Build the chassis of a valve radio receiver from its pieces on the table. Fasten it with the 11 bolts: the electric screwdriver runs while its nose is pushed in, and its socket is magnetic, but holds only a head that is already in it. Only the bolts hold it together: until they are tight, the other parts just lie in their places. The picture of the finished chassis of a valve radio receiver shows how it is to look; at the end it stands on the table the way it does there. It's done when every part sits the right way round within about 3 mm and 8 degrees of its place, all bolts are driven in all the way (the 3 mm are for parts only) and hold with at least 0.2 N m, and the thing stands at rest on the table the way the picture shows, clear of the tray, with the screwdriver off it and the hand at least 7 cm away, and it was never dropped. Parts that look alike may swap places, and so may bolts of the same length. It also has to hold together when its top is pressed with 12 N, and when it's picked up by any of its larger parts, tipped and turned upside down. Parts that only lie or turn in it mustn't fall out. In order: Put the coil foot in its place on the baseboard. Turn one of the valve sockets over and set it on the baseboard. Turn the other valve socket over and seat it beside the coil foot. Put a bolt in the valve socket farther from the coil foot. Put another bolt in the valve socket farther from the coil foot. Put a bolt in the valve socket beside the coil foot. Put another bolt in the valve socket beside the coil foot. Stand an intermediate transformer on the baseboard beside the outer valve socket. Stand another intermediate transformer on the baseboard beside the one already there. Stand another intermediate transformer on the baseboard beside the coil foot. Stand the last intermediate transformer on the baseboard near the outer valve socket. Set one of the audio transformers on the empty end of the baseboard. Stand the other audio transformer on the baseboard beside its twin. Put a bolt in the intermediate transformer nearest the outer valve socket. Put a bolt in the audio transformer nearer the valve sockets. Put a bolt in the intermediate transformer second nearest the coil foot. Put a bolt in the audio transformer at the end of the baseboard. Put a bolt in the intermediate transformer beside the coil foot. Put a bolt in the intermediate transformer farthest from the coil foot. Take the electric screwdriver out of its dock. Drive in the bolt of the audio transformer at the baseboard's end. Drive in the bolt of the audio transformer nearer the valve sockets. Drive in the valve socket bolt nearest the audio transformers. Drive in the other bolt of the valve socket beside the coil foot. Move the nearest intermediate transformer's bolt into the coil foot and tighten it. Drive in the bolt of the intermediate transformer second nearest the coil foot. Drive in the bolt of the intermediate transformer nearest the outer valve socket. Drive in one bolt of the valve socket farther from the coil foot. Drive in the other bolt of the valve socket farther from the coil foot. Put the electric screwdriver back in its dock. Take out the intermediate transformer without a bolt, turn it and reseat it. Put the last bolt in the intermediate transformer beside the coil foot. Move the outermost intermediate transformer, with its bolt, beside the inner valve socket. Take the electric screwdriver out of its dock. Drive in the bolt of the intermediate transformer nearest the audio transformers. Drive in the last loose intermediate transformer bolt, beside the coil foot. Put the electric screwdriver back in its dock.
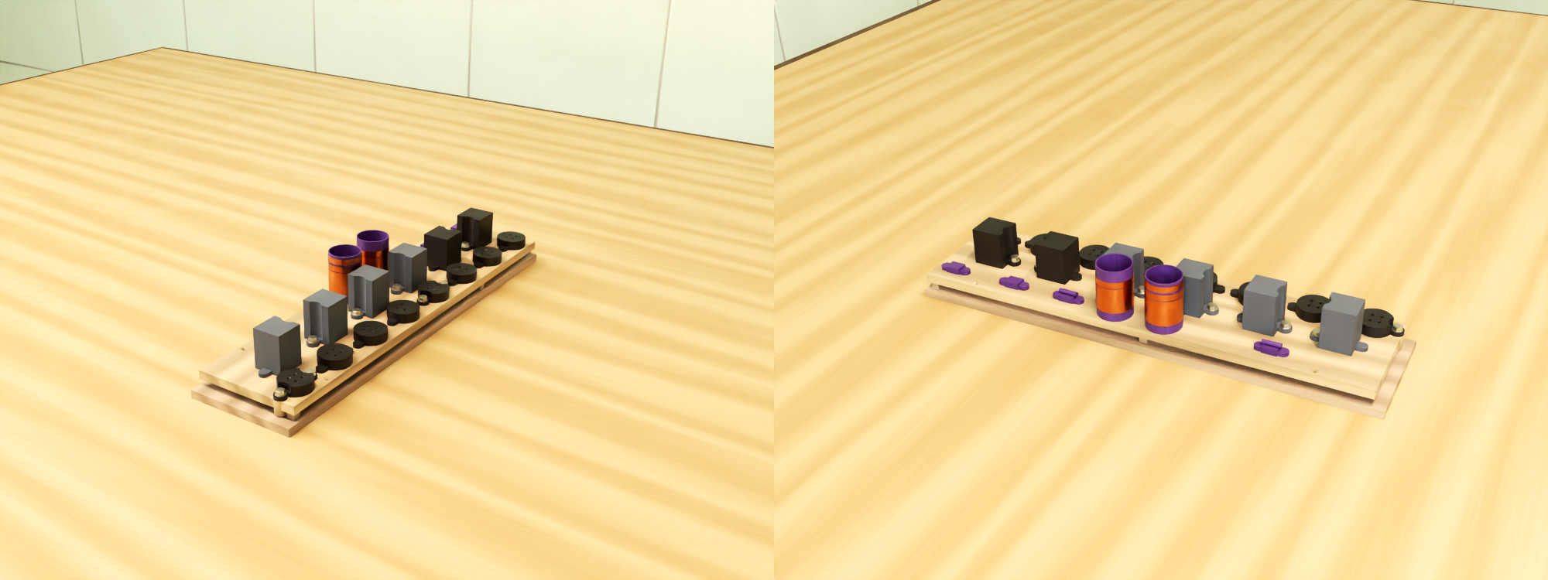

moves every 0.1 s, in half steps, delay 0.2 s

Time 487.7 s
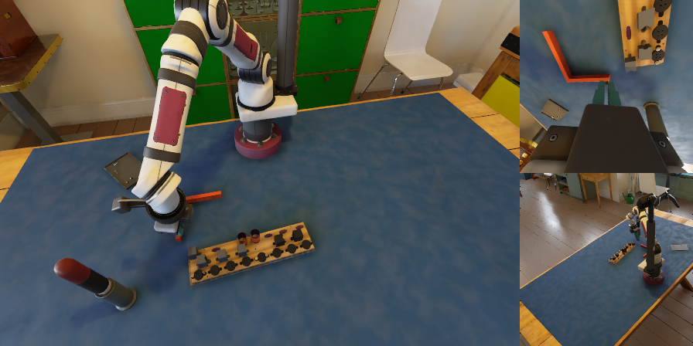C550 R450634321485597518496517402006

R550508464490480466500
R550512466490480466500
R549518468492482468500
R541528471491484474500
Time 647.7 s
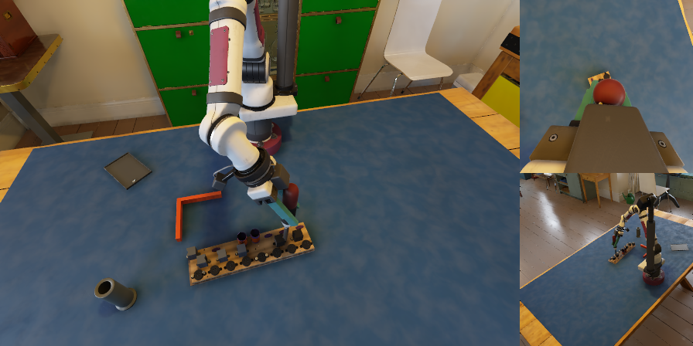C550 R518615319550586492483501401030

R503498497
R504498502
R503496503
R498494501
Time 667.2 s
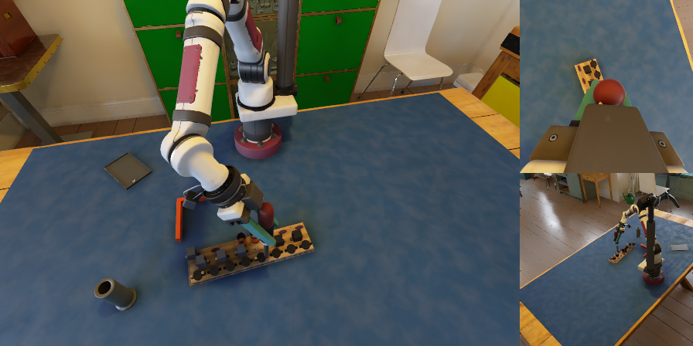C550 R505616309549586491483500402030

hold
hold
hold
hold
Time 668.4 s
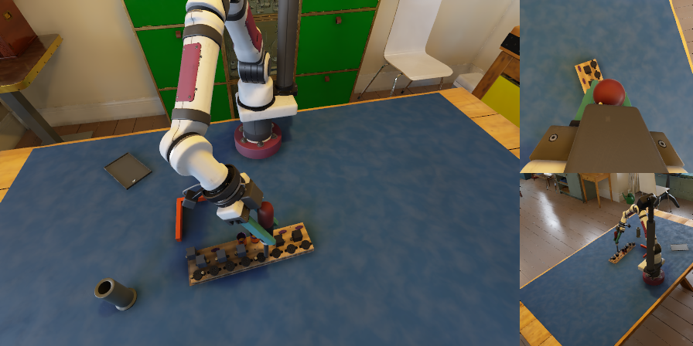C550 R505615309550586491483500402030

R501504502
R503502500502500499500
R503500500
R504500502
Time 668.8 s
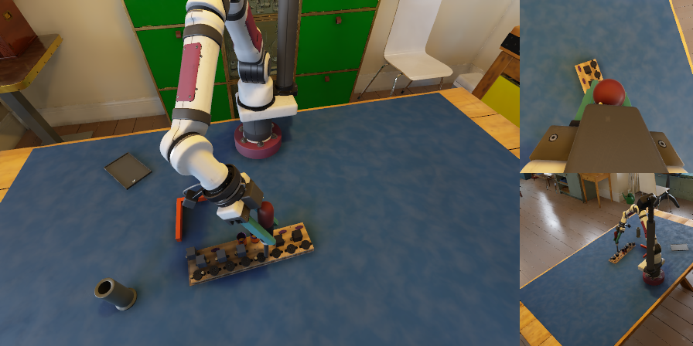C550 R505615309549586491482499402030

hold
hold
R500498500
hold
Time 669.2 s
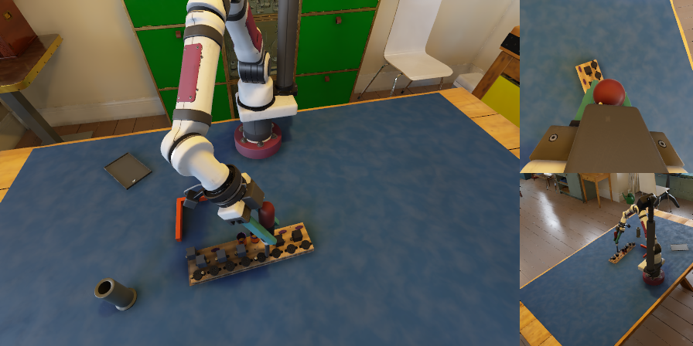C550 R506615309550586491483500402030

hold
hold
hold
R500494500
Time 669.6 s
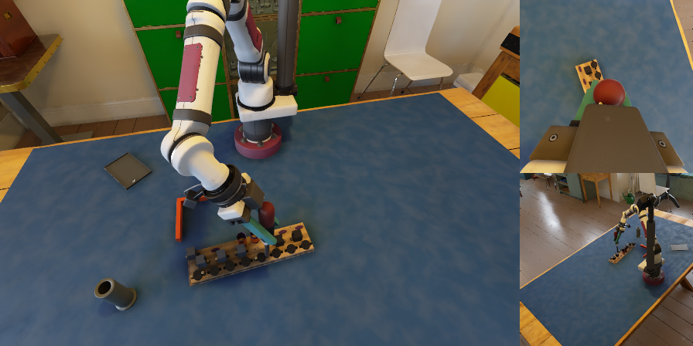C550 R506615309550586491483500402030

R499492498
hold
hold
hold
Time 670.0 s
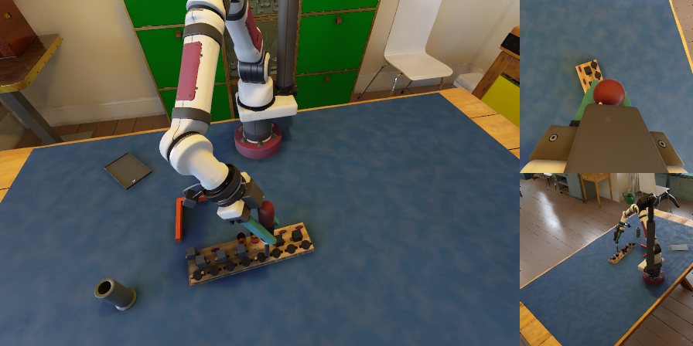C550 R506614309550586491483500402030

hold
hold
hold
hold
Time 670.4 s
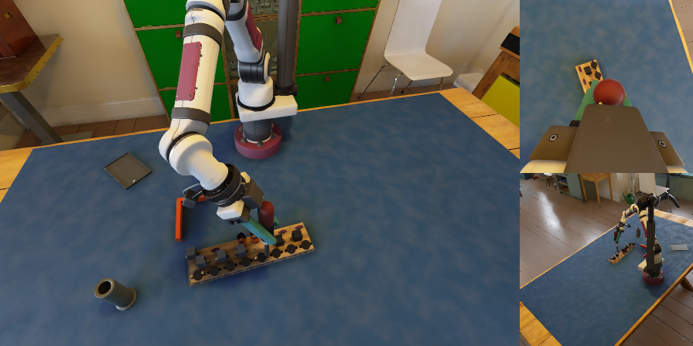C550 R506614309550586491483500402030

hold
hold
hold
hold
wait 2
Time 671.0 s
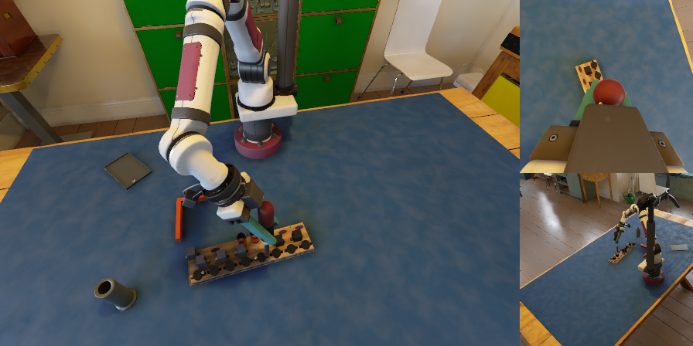C550 R506614309550586491483500402030

R498500501
R498502501
R500502500
R500500497
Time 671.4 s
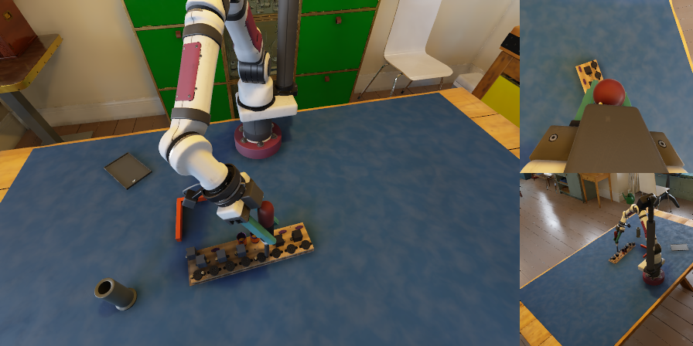C550 R506614309550586491483500402030

R503500497
hold
R504498502
R501498504
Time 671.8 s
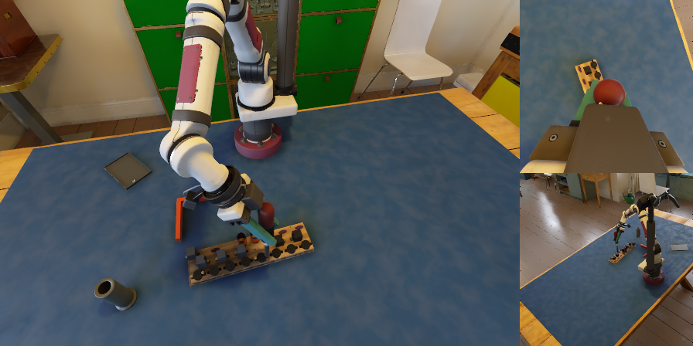C550 R506615309550586492483501402030

hold
R496498501
hold
R499494498
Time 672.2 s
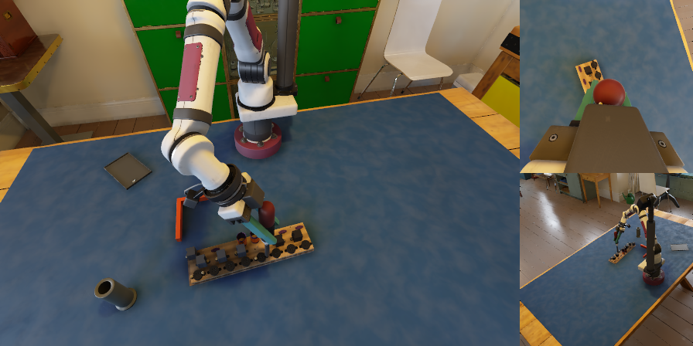C550 R506615309550586491483500402030

R500494497
hold
R500502500
R500504500
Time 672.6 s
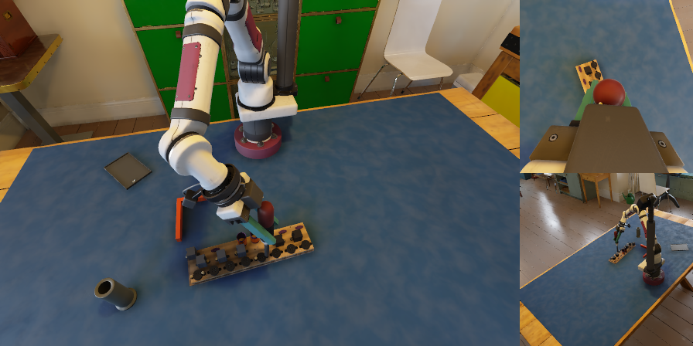C550 R506614309550586492483500402030

R500504500
R501504502
hold
hold
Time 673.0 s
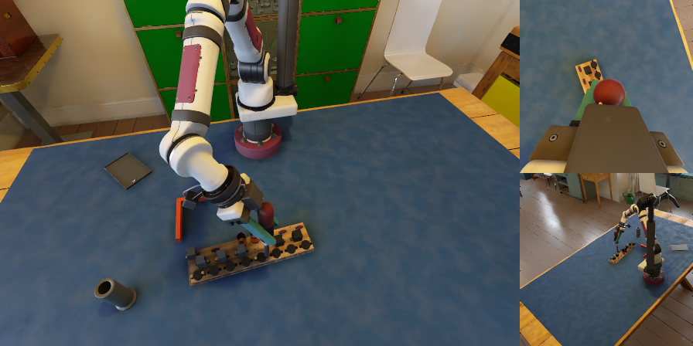C550 R506615309550586491483500402030

R500504500
hold
hold
R503504500
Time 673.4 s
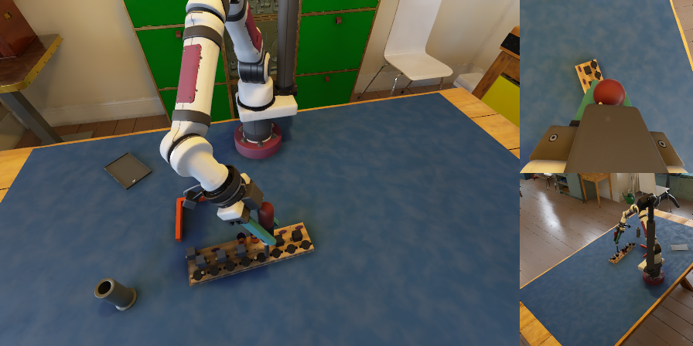C550 R506615309550586491483500402030

hold
hold
R500506500
hold
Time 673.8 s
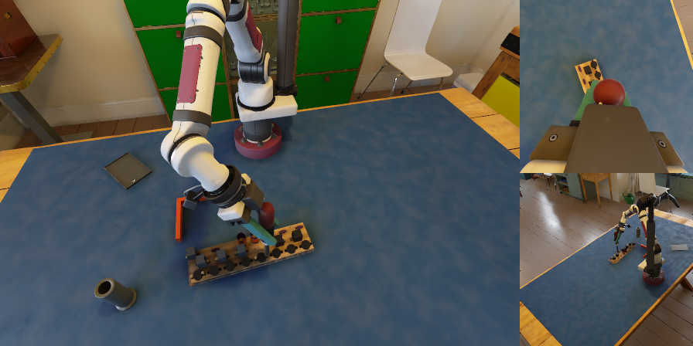C550 R506615309550586491483500402030

hold
hold
hold
hold
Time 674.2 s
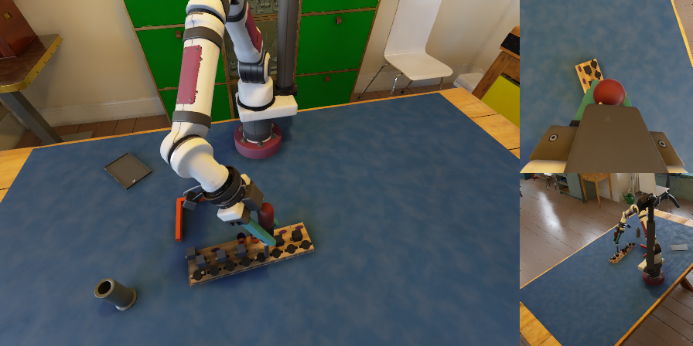C550 R506616309550586492483501402030

R503506500
hold
hold
R501504502
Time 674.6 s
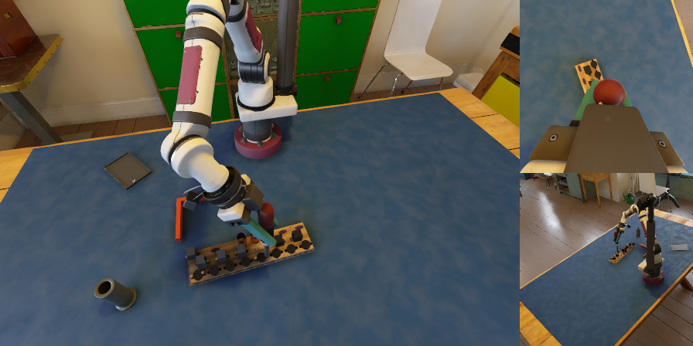C550 R506616309549587492482500402030

hold
R500506500
hold
hold
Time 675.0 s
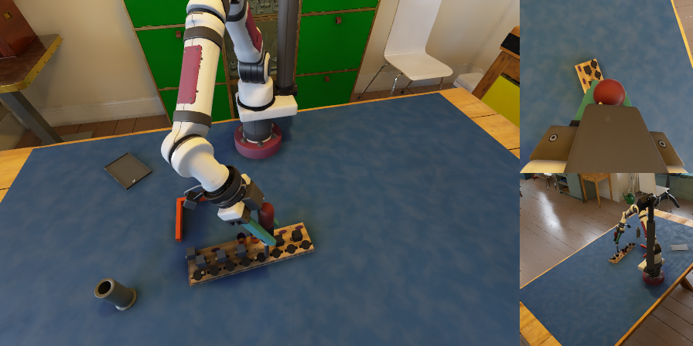C550 R506616309550586491483500402030

R501506502
hold
hold
R503506500
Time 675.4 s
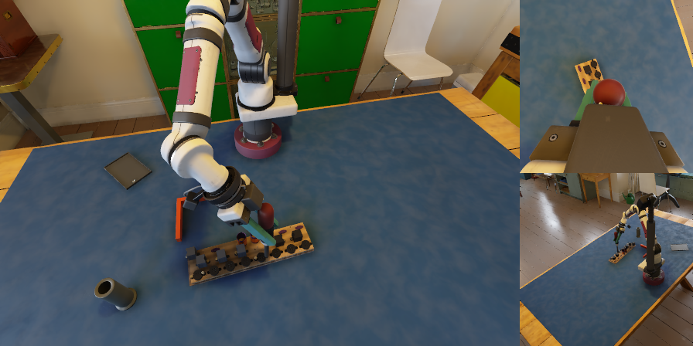C550 R506616309550586491482500402030

hold
R501506502
hold
R500506500
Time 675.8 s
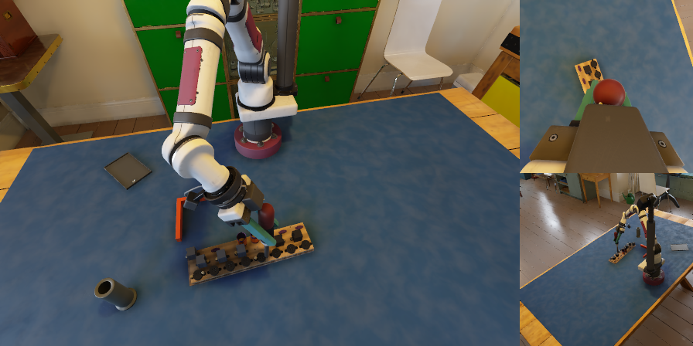C550 R506616309549586491483500402030

R500508500
hold
hold
hold
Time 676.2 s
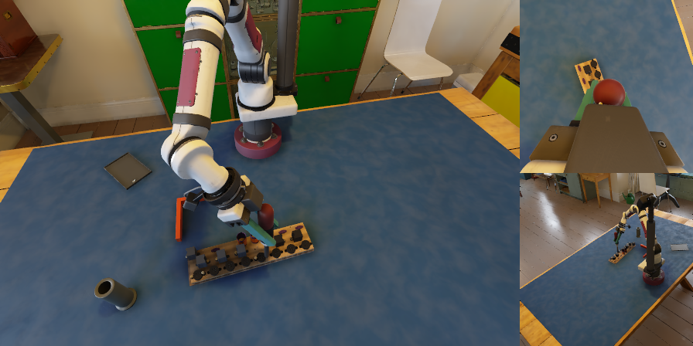C550 R505617309550586491482500402030

R503506500
hold
R500506500
R500506500
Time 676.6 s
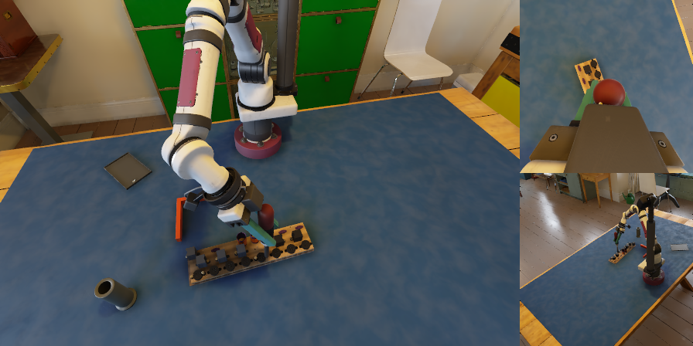C550 R506617309550586491482500402030

hold
hold
R502506499
hold
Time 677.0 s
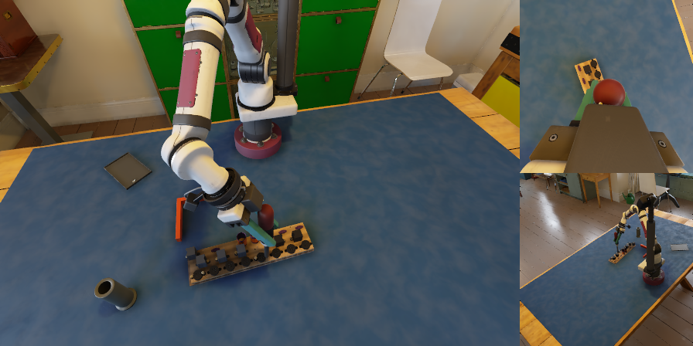C550 R505617309550586492482500402030

hold
R500506500
hold
R502508499
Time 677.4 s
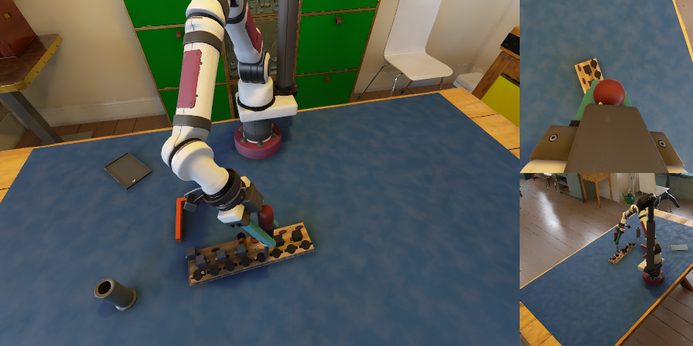C550 R506617309550586492483501401030

hold
hold
R500502500
R500500500
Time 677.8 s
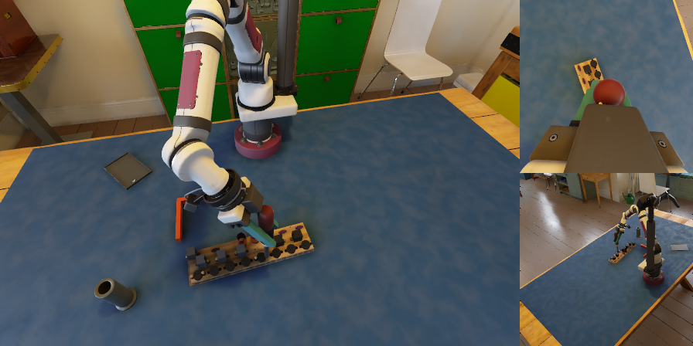C550 R506617309550586492483501402030

R502500499
hold
hold
hold
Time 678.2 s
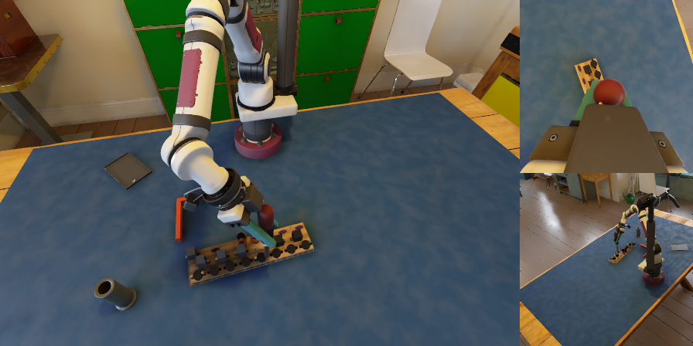C550 R506617309550586492483501402030

hold
hold
hold
hold
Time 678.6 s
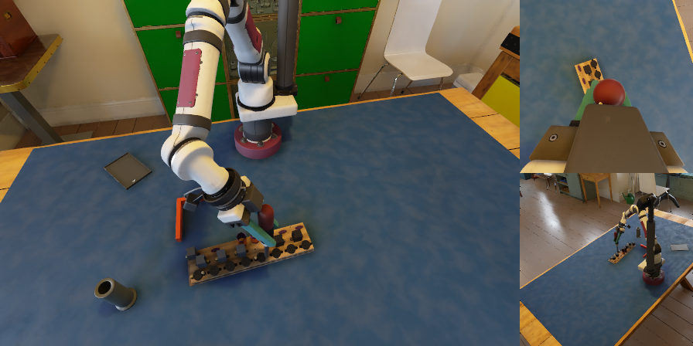C550 R506617309550586492483501402030

hold
hold
R501502502
R504504502498500501500
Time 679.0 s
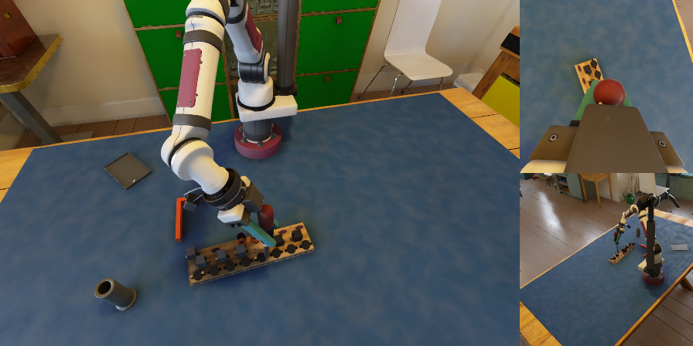C550 R506617309550586492483501402030

R510504502498500507500
R517504504496500514500
R525506508494500521500
R530510509493498526500
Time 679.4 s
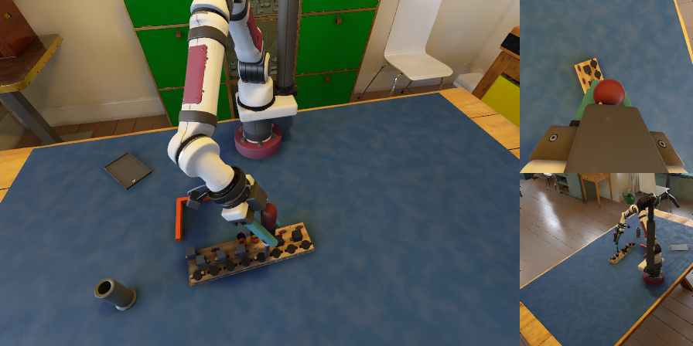C550 R507617309546588491482499402030

R532512510493498529500
R532514510492500528500
R530514509492500525500
R522510505494498518500
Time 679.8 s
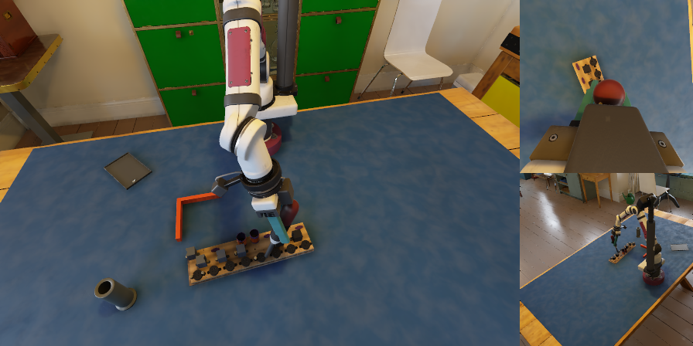C550 R513618311526596485484489402030

R515506503496498508500
hold
R504496499
R504492499
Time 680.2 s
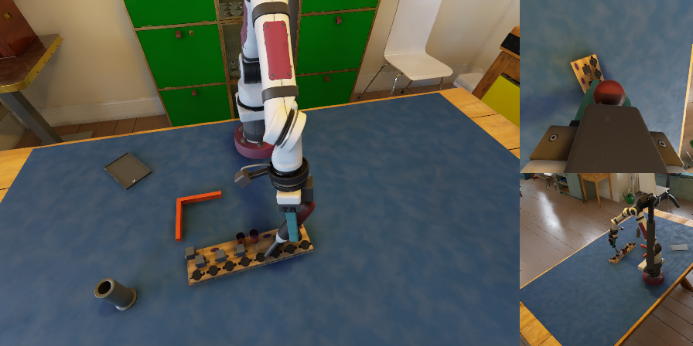C550 R517620312512598482486484402030

R507480499
R508458501
R499442498501500494500
R472442492506500482500
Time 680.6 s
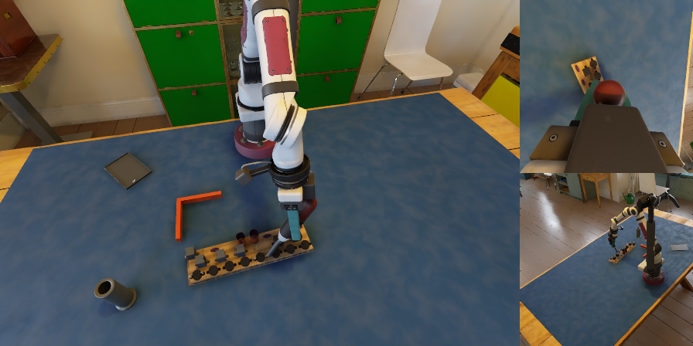C550 R518617312514597482485484402030

R449454482510500471500
R438470478509500467500
R434488477509500467500
R431504476507500468500
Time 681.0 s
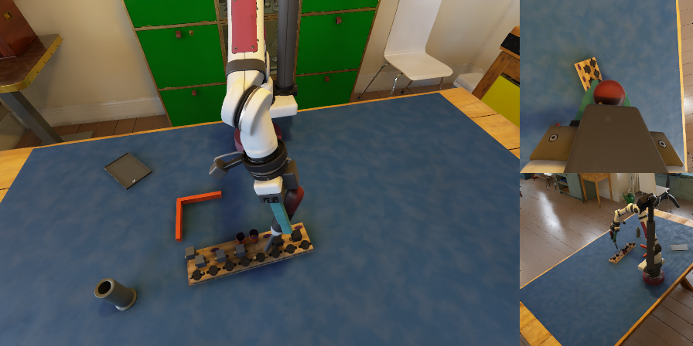C550 R509606309532594487483492402030

R442520480507500474500
R468534490503500485500
R490536498
R498520501
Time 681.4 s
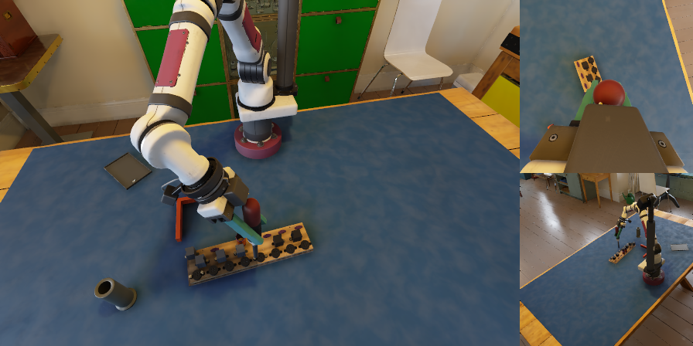C550 R498608306550586492483500401030

hold
hold
hold
hold
hold
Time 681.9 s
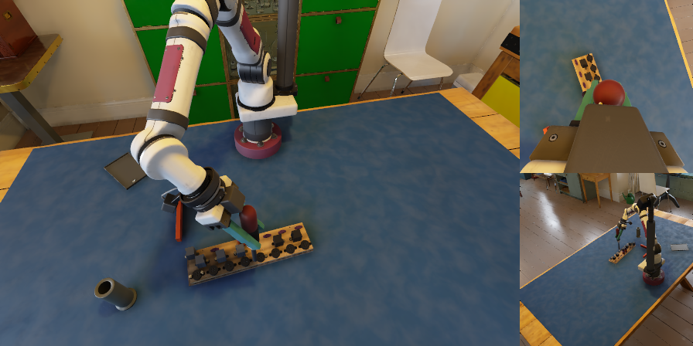C550 R498612306550586491483500401030

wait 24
R500500503
R499502508
R498504510
R498504507
hold
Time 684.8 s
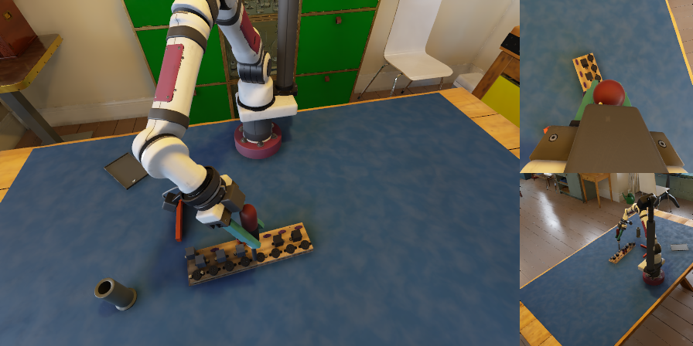C550 R498613307550586491483500401030

R500502500
R500502500
R498502501
R497504500
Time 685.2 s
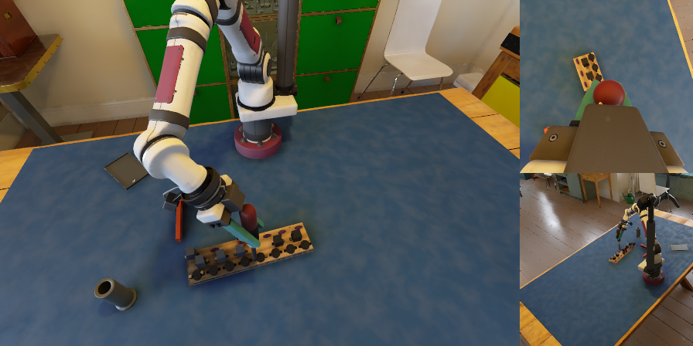C550 R498614307550586492483500401030

R494506499
R496504498
R500502497
R503502500
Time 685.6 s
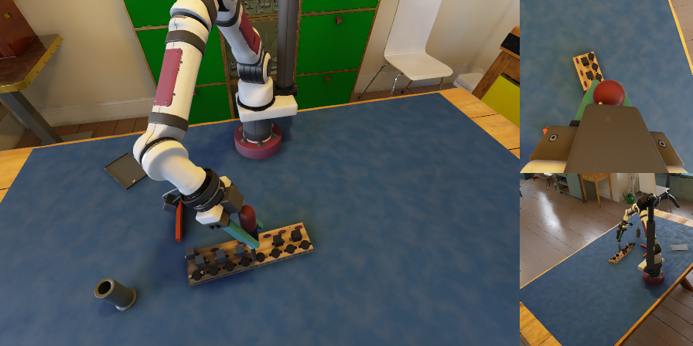C550 R497614307550586491483500401030

R503502503
R501502504
R497502503
R496502501
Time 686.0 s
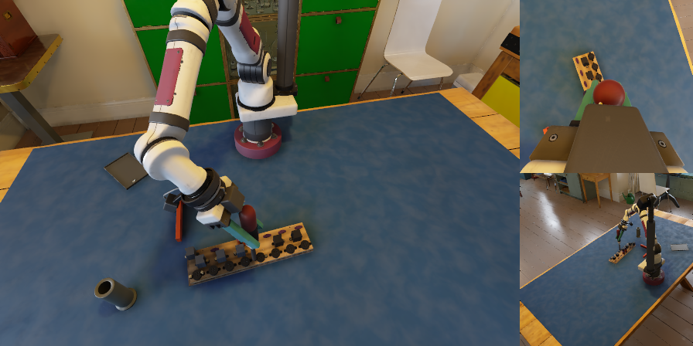C550 R498614307550586491483500401030

R496502498
R499500498
R503498500
hold
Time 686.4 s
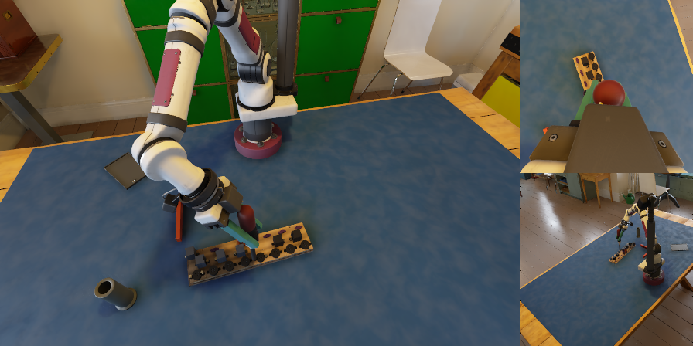C550 R497614307551586492483500401030

R503498500
R502500499
R500502500
R500504500
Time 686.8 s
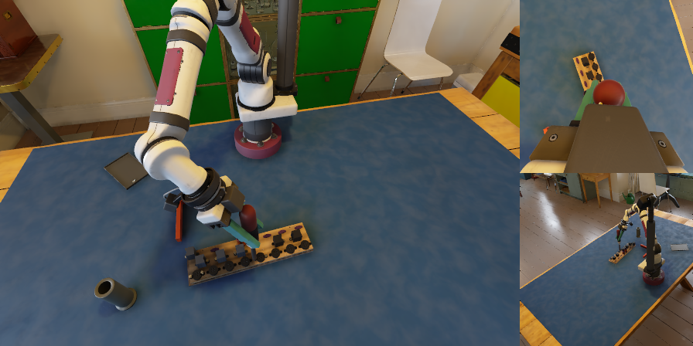C550 R498614307550586491483500401030

R500508500
hold
hold
hold
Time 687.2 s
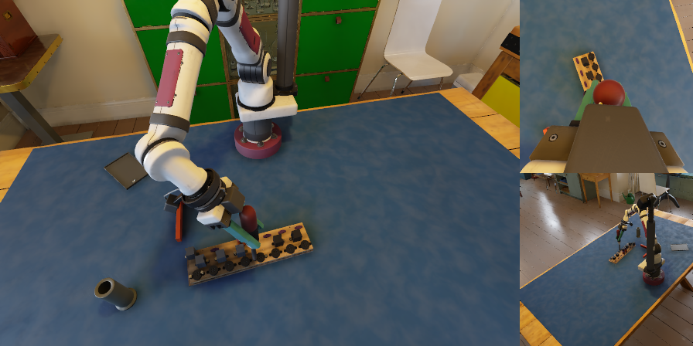C550 R498615307550586492483500401030

R500504497
hold
R502504499
hold
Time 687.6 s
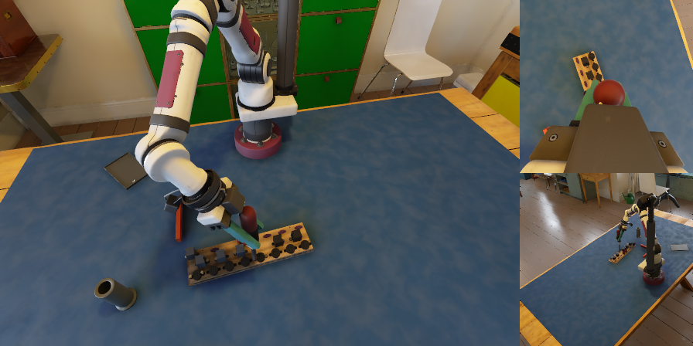C550 R498615307550586492483501401030

hold
R500504500
hold
R502504499
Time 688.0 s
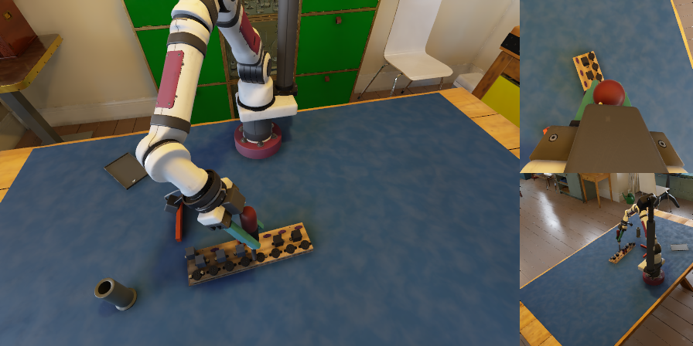C550 R498615307550586492483501401030

hold
hold
hold
R502506499
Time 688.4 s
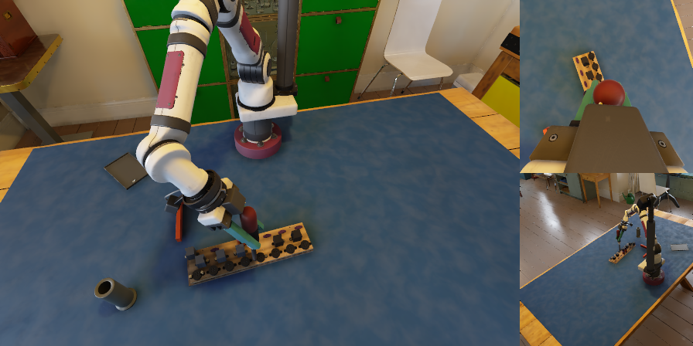C550 R498616307550586492483501401030

hold
hold
hold
R500504500
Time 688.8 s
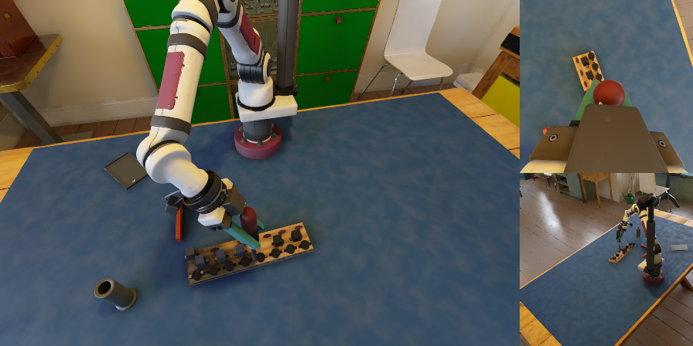C550 R498616307550586492483501401030

hold
R500506500
hold
hold
